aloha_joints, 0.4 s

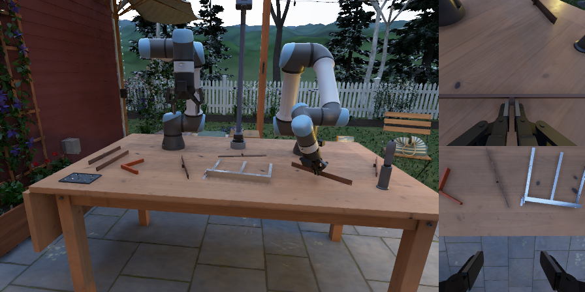R joints 9 12 81 92 90 9, 607 -193 324, 0 1 -100, 0 100 1, 85. L joints 1 21 111 105 112 143, 491 371 57, -41 40 -82, 69 72 1, 7. Camera 1563 52 470, -95 -11 -28, -12 99 1
[0.016, 0.363, 1.936, 1.835, 1.962, 2.493, 0.08, 0.164, 0.202, 1.408, 1.610, 1.571, 0.164, 1.00]

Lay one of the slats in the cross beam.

[0.105, 0.171, 2.065, 1.968, 1.904, 2.259, 0.00, 0.164, 0.202, 1.408, 1.610, 1.571, 0.164, 1.00]
